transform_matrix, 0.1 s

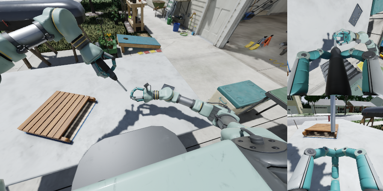R 504 -40 867, 34 93 -14, 79 -36 -50, 0, tips 0 -6 133, 6 5 133, -7 4 133. L 529 43 1045, -16 -45 -88, 30 -87 39, 27, tips 0 23 132, 17 -10 132, -19 -11 132. Base. Head -15 50. Camera 101 -20 1352, 61 -16 -77, -26 -97 0
right matrix: 0.515 0.789 0.336 0.504 -0.057 -0.360 0.931 -0.040 0.855 -0.499 -0.140 0.867; gripper: 0.000; thumb: 0.000 -0.006 0.133; index: 0.006 0.005 0.133; middle: -0.007 0.004 0.133
left matrix: 0.939 0.301 -0.165 0.529 0.200 -0.871 -0.448 0.043 -0.278 0.388 -0.879 1.045; gripper: 0.027; thumb: 0.000 0.023 0.132; index: 0.017 -0.010 0.132; middle: -0.019 -0.011 0.132
base: 0.000 0.000 0.000
head: -0.262 0.881

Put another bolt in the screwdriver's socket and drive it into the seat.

right matrix: 0.514 0.789 0.336 0.504 -0.057 -0.360 0.931 -0.040 0.856 -0.498 -0.140 0.867; thumb: 0.000 -0.003 0.131; index: 0.002 0.001 0.129; middle: -0.002 0.001 0.129
left matrix: 0.958 0.222 -0.181 0.530 0.111 -0.870 -0.480 0.045 -0.264 0.439 -0.859 1.039; gripper: 0.012; thumb: 0.000 0.008 0.123; index: -0.002 0.002 0.117; middle: 0.001 0.001 0.116
head: -0.260 0.881
